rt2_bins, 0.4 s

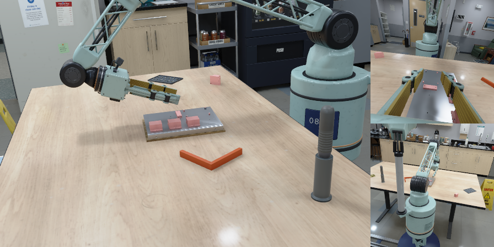R 445 -476 104, -54 77 -35, 82 58 0, 62. Base. Camera 1643 177 550, -83 -42 -38, -43 90 -6

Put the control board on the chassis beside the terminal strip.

0 128 128 128 128 128 128 165 143 140 128
